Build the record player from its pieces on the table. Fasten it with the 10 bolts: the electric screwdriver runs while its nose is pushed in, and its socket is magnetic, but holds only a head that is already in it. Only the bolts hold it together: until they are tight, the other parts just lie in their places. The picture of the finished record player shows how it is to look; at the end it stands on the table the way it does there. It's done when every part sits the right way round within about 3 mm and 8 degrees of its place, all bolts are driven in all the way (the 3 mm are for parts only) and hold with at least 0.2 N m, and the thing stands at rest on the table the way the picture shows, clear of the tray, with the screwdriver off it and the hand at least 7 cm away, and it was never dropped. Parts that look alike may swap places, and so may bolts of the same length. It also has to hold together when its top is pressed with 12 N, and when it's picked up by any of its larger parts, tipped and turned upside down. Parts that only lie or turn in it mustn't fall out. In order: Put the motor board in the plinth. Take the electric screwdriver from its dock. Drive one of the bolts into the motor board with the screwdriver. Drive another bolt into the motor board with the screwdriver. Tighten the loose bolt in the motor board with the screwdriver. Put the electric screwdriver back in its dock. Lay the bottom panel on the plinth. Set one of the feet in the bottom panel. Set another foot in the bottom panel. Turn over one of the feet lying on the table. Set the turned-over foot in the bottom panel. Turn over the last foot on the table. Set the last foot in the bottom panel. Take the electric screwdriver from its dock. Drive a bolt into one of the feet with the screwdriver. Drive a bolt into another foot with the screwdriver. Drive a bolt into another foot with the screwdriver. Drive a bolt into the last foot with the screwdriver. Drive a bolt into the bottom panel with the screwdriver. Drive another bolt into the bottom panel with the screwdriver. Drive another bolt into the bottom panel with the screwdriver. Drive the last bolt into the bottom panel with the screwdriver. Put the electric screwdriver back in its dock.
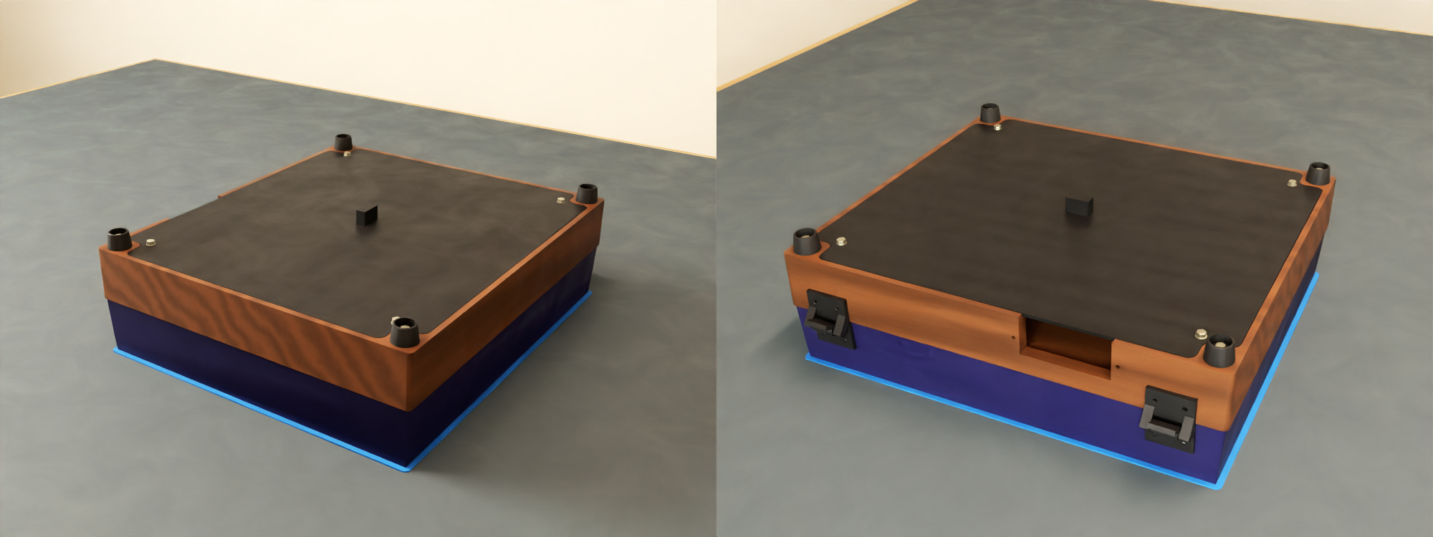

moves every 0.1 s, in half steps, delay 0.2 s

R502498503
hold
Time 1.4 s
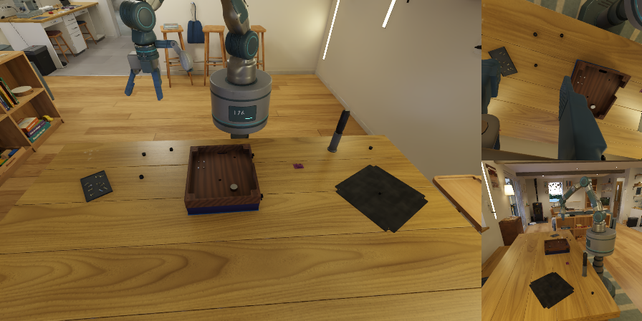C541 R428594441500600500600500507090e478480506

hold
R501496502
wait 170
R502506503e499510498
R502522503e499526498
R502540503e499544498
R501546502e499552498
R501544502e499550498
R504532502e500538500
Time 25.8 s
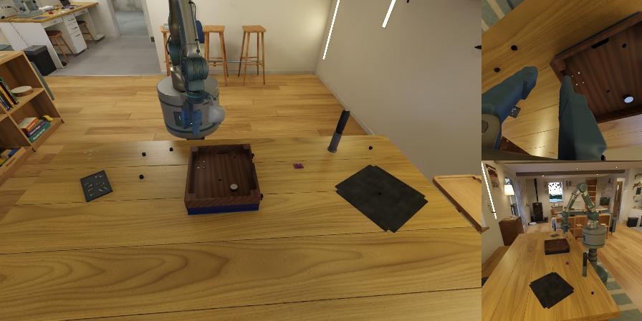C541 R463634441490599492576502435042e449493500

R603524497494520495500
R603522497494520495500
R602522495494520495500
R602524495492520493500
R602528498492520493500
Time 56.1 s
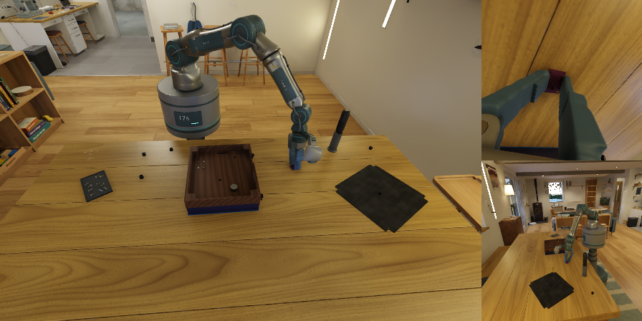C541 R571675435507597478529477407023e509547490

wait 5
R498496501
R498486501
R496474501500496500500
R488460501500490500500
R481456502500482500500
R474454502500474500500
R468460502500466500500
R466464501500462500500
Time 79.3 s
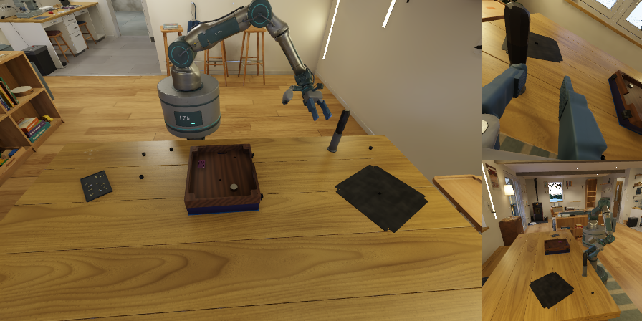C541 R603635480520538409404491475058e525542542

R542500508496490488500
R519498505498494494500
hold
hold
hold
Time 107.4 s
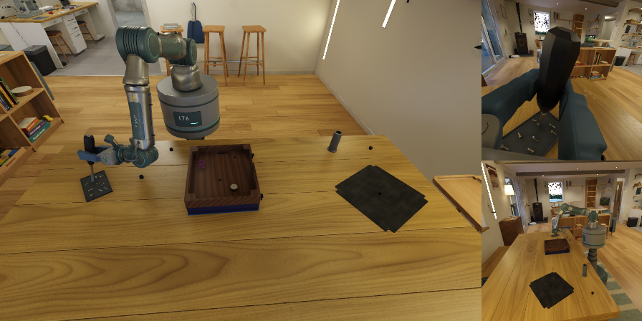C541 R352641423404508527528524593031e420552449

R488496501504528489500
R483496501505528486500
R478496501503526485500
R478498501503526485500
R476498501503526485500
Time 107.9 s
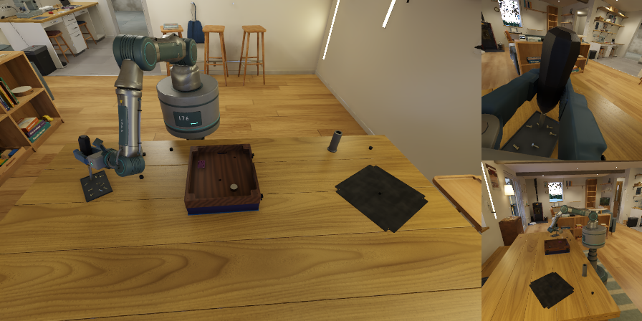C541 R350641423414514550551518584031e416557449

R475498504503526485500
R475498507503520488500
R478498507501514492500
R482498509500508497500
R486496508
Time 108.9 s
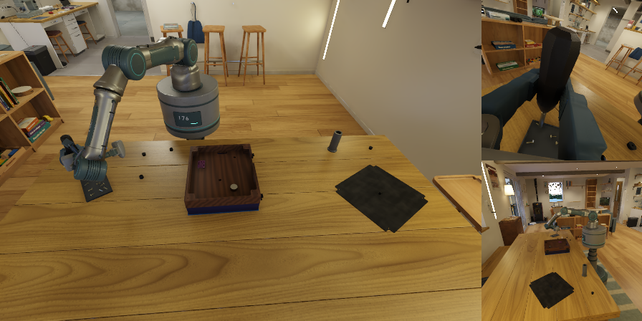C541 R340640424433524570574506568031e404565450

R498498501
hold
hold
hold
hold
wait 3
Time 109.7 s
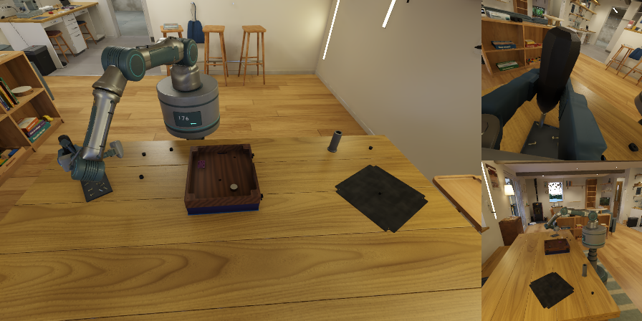C541 R340640423433524570573506568031e404565450

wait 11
R504496502
R504494502
R504490502
R502486503500500500500
R500484507499502496500
R499486511498506491500
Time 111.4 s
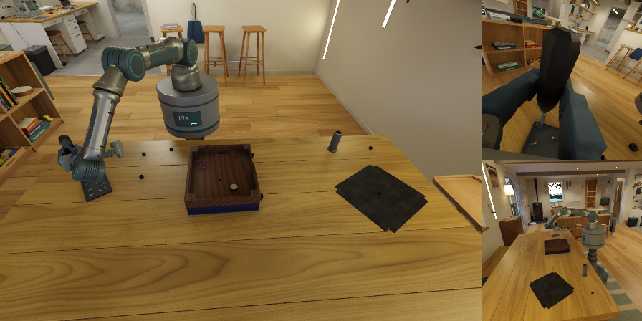C541 R340640423433524570573506568031e404564450

R493488518498512484500
R489488521496516478500
R485490527494518472500
R486492528493520470500
R485494529493522470500
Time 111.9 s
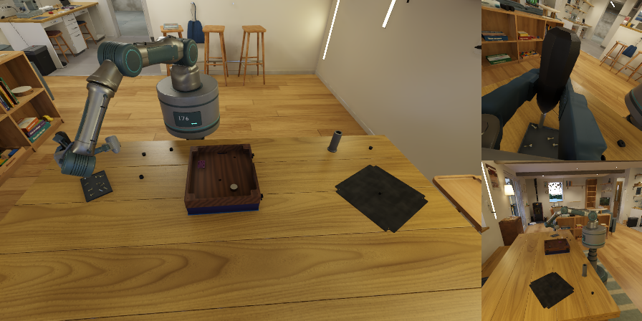C541 R338638426441531575578499562031e401561451

R486496531493524470500
R487498533493524470500
R491500534491524472500
R492502536489524473500
R495504536489526473500
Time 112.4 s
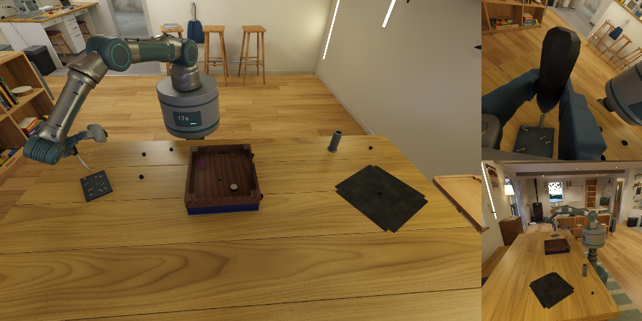C541 R334638434471550581586477545031e388559457

R498504537488526474500
R501508537488528474500
R502508536487528477500
R504510535487528477500
R508510534489530479500
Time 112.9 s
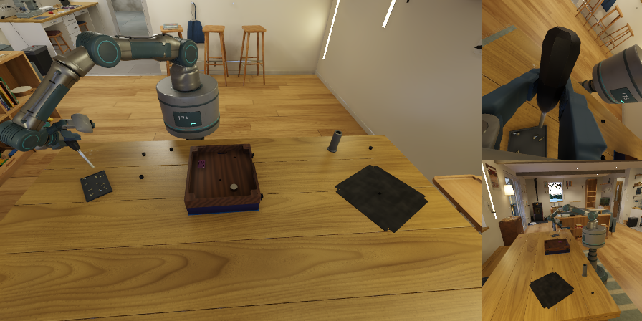C541 R333640443504561579587460527031e376558464

R511510534487530480500
R514512535487530480500
R516510533485532481500
R520510533487532483500
R523510530488534484500
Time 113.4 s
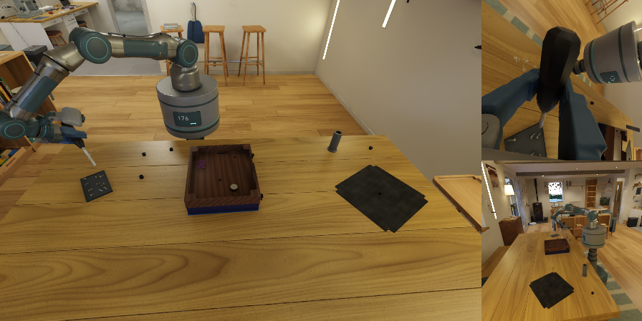C541 R335644450532566568584446512031e368556471

R528510527486534485500
R527510522486534485500
R530510520487534487500
R533512517489536489500
R537510515487536490500
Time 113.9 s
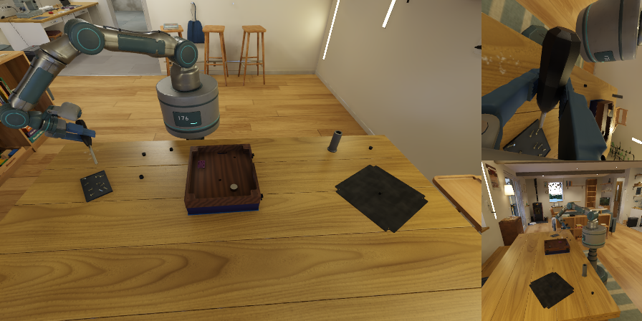C541 R341648458562565544575434494031e359551482

R538508514488536491500
R537508509490536493500
R538508504490536493500
R537506499491538494500
R538506496491538494500
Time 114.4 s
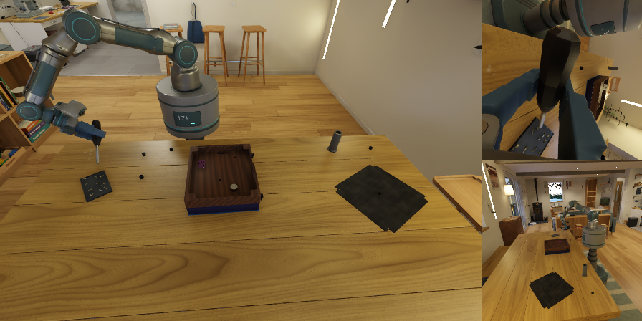C541 R350651460576562519565427480031e356545490

R538506494492538496500
R538504491495538496500
R539502485495538496500
R537502479494538499500
R535504476497538500500
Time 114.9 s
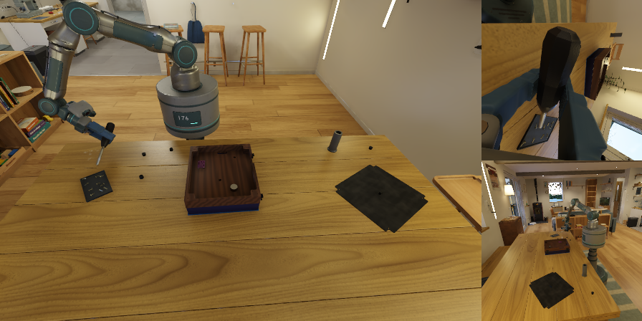C541 R360654458580558485550422463031e354537498

R534502472497540500500
R533502467497540500500
R530502464500540500500
R528502461503538500500
R526502458501538502500
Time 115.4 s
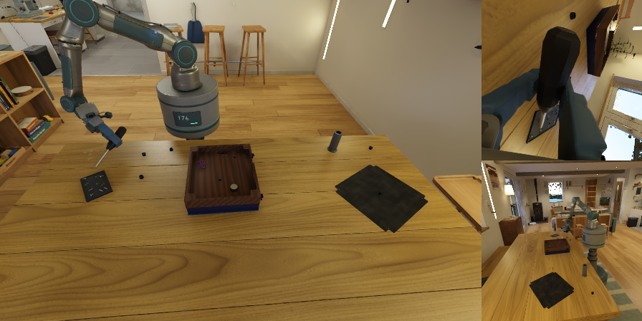C541 R368656450570557457534420451031e357532499

R523500455502538503500
R521500451504538502500
R520502447506538501500
R515504443507538502500
R512504443507538502500
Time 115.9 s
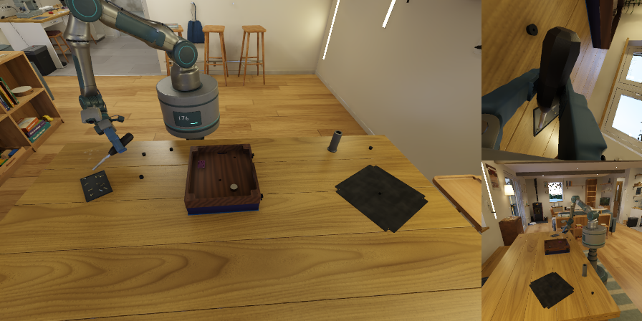C541 R374657438551559437516422440031e363528494

R509502443508538501500
R505504444508536501500
R500506447508530501500
R498508461506522501500
R499506476503514500500
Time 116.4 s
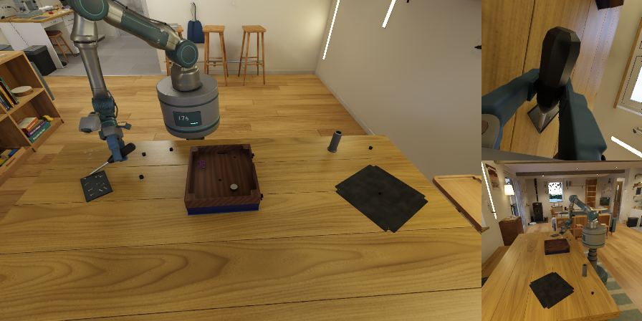C541 R376659425531563429497426433031e371526487

R501502489501506502500
hold
R501498502
hold
hold
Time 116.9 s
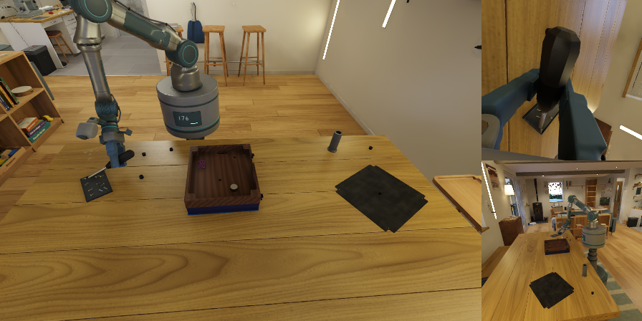C541 R375661419522566428490428431031e375527482

R504496502
hold
hold
hold
hold
hold
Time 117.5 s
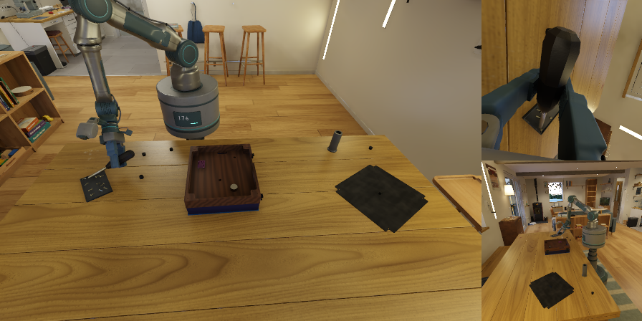C541 R375662419522566428490428431031e375527482

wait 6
R500496503
R496496501
R490496500
R490496500
R490496500
R492496499
R493496498
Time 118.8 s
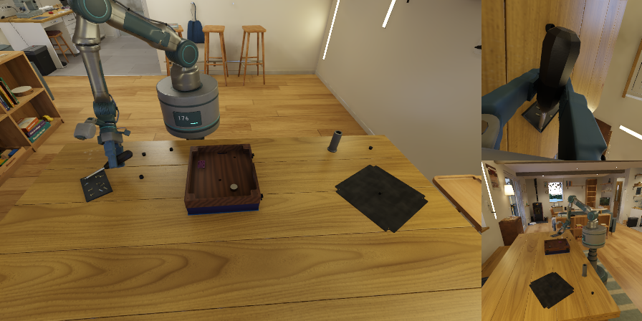C541 R373662418522566428490428431031e374527483

R496496498
R497496500
hold
R501496502
hold
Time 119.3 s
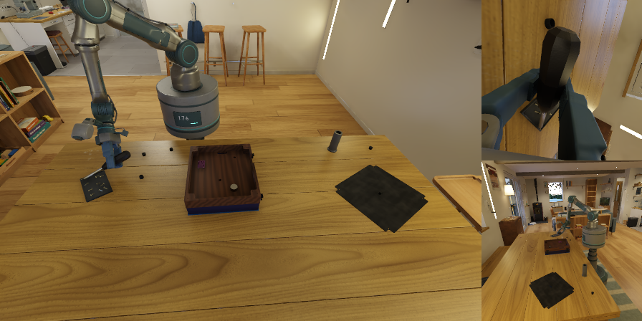C541 R371662417522566428490428431031e374527483

hold
R501496502
hold
R500496503
R498496501
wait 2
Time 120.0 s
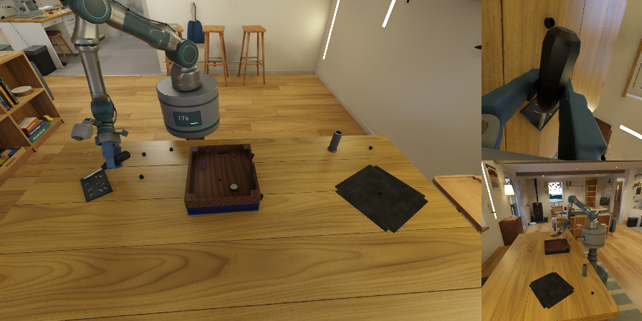C541 R371662417522566428490428431031e374528483

hold
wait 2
R500498503503500500500
R501502504515494503500
R501504504527488509500
R502506503534484512500
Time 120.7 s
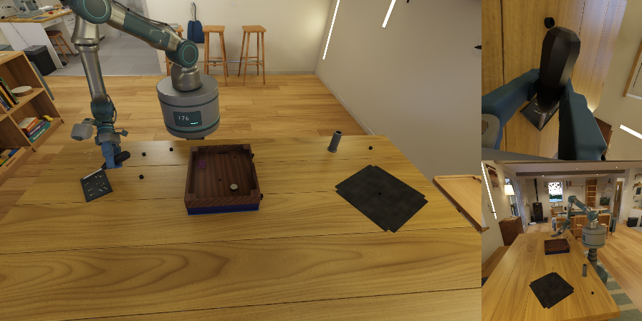C541 R371662417522567429490429430031e375527483

R502506506533484513500
R502506509533484513500
R500504507533484513500
R500504507534484512500
R500504507534484512500
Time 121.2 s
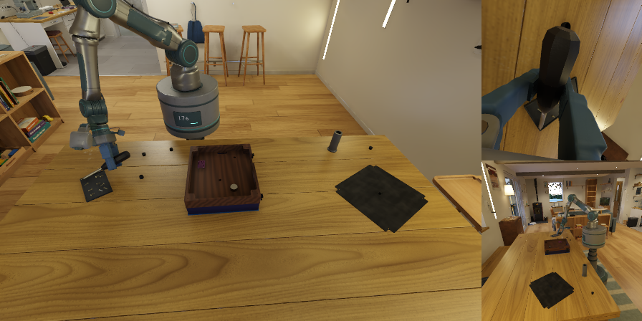C541 R371664418523584452505449414031e381523481

R500504507533484513500
R499504508533482513500
R499504508533482510500
R499504511534482512500
R499504511534482512500
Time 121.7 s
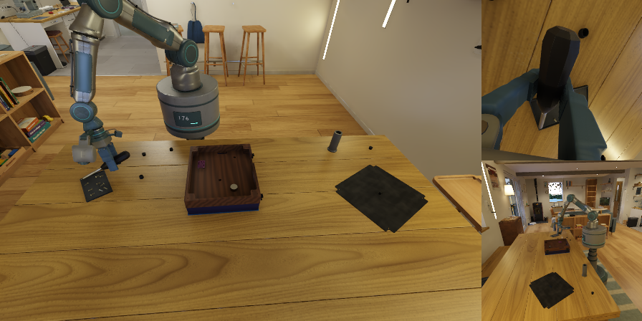C541 R372666420517597485524481405031e388524475

R499502511531482511500
R497502510533482510500
R499502511534482512500
R499502511534482512500
R499500511533482510500
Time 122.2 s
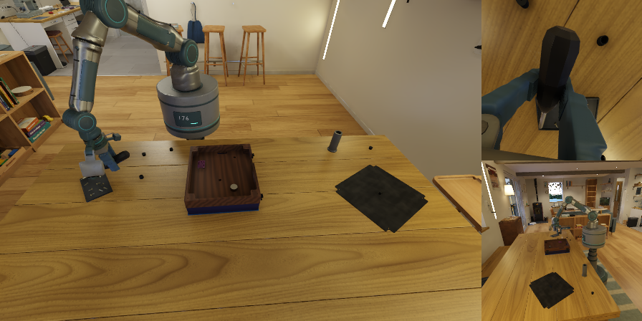C541 R371668423507599516537512408031e394531466

R496500511533482510500
R497500512533482510500
R497498512533482510500
R499498511532482508500
R498498507519488505500
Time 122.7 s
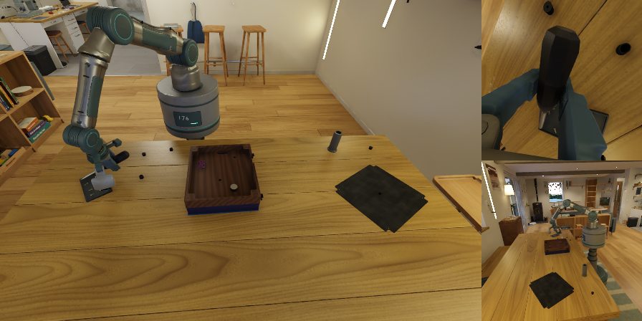C541 R370668426492590544546542422031e399542458

hold
R500496503
R500496503500498497500
hold
R502498499495502496500
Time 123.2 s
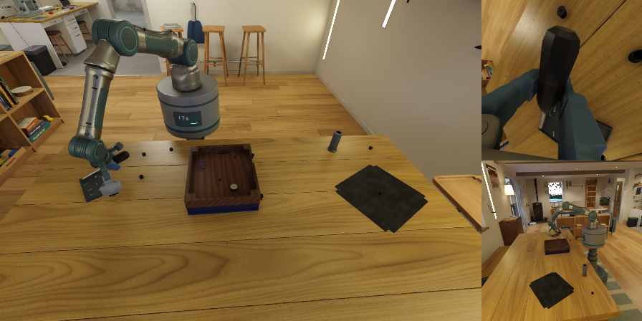C541 R370668426486584553548553430031e401546456

R504498495483508491500
R505496494472512486500
R504494492466514486500
R504494492466514486500
R503494490467516487500
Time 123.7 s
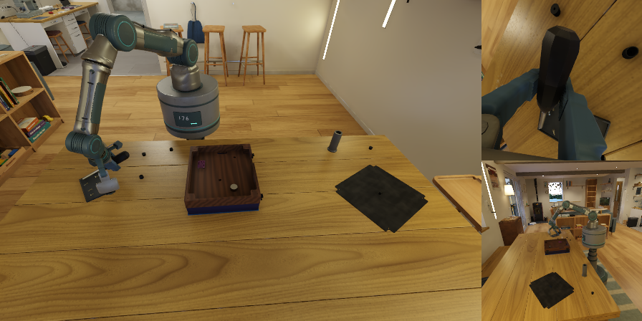C541 R370668425492589544546543422031e399542459

R504492489467516487500
R506492491467516487500
R504490492466516486500
R502490493465516487500
R502490493465516487500
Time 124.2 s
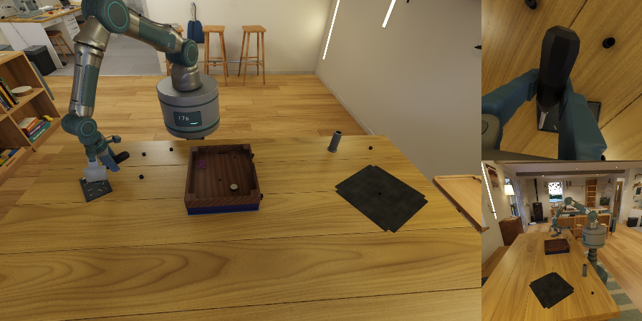C541 R371668422507599513537510408031e392529469

R504488492467516487500
R502488493467516487500
R502486493467516487500
R501488494467516487500
R499486496467516487500
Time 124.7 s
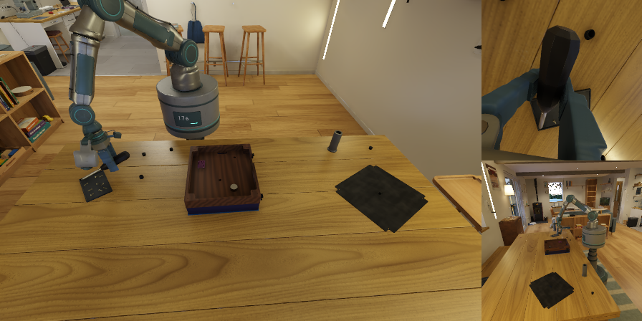C541 R371666420517597482523478405031e387523476

R498486497466516486500
R496486495466516486500
R496488495466516488500
R495486494466516488500
R495486496466516488500
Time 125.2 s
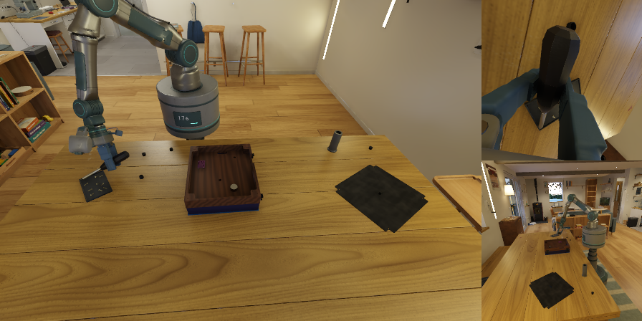C541 R371664418523585452506450414031e380523481

R498486497466516486500
R497488500471514489500
hold
hold
hold
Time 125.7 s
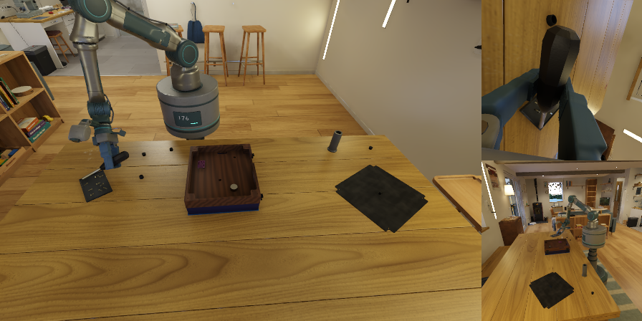C541 R370662417523566429490429431031e373528483

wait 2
R500496500
R499494498
R498494497
R498494497
R499492498
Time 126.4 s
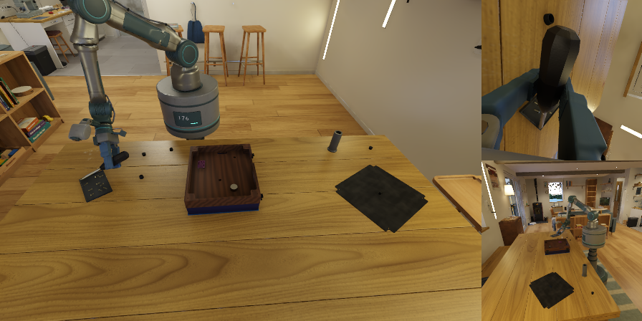C541 R370661416523566429490429431031e373528483

R502490503
R505490504498500501500
R506490505
R511488504
R512486503
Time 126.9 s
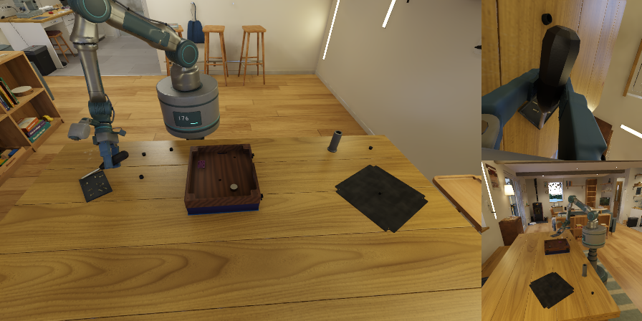C541 R370660416522566428490428431031e374527483

R517488499
R519490495
R520490493
R515490493
R510492497
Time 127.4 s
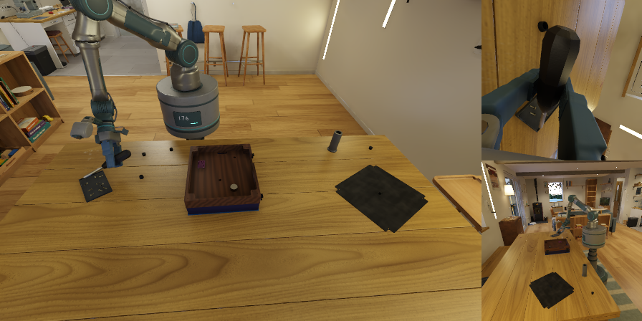C541 R374659415522566428489428431031e377525482

hold
hold
hold
hold
hold
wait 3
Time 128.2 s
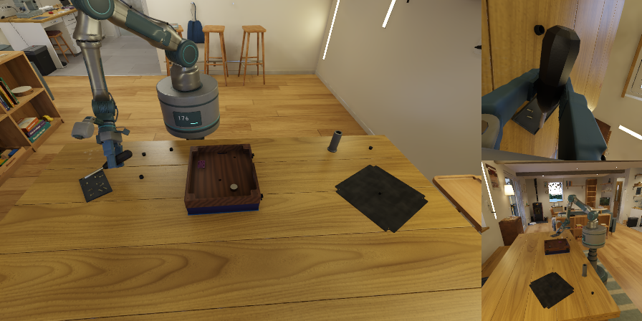C541 R375658415522566428489428431031e378524482

hold
hold
hold
hold
hold
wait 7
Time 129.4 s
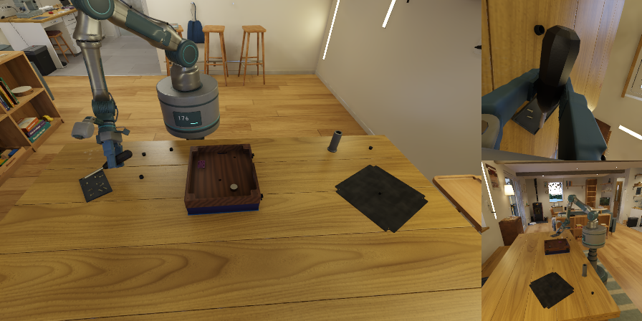C541 R375658415522566428489428431031e378524482

hold
hold
hold
hold
hold
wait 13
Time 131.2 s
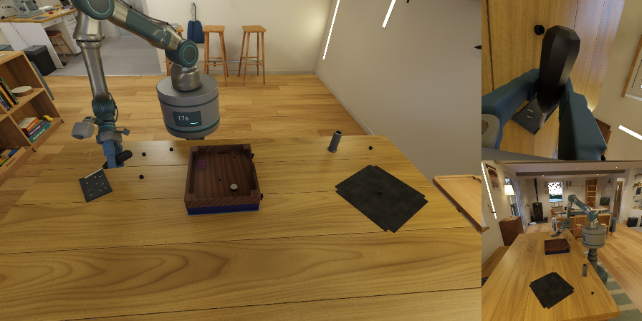C541 R375658415522566428489428431031e378524482

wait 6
R502494503
R505484504
R511472504500500497500
R524452509500498493500
R540434512499496488500
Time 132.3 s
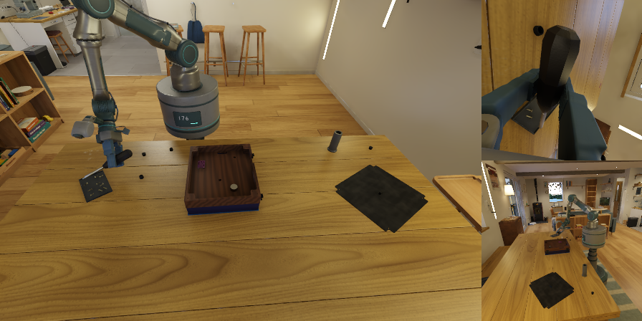C541 R376656415523566428489428431031e379522483

R558418516497496482500
R572412518499494478500
R580412522501494474500
R580414522499492473500
R580420522501490472500
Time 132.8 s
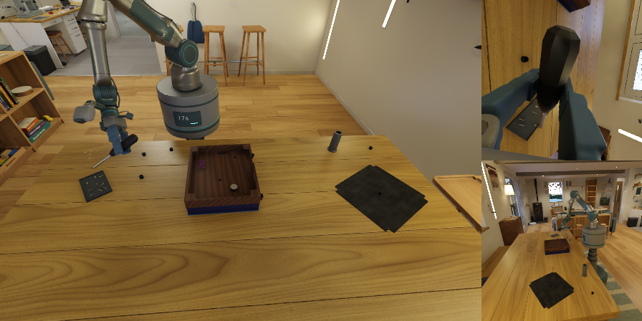C541 R388639418533561428481430431031e386512489

R581424521504490472500
R585430518505490471500
R586434520505490471500
R583442520508488471500
R580448519511486471500
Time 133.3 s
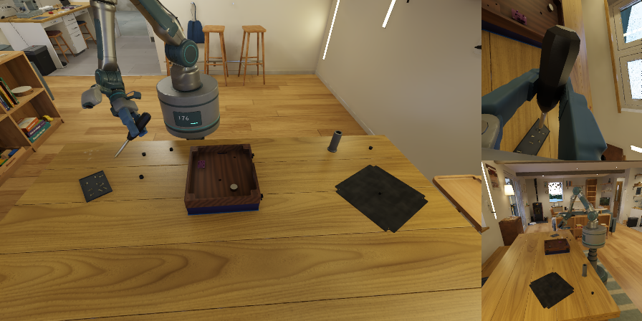C541 R411619423554552434469439427031e398499499

R581456514513486470500
R581462511515486471500
R582470508517486472500
R580478506519486473500
R584488504521484474500
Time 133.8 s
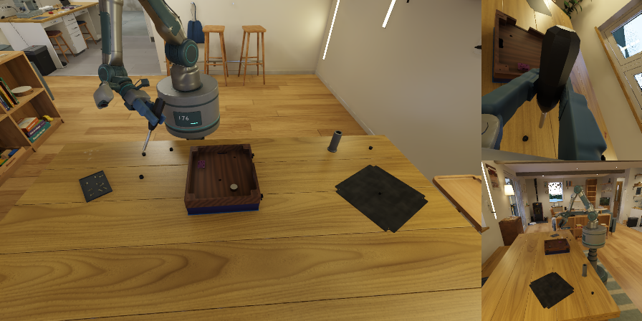C541 R431609426573544447465457417031e405496499

R586496500521484474500
R586504500522484476500
R583512500524484479500
R583522497525482481500
R581530494524484482500
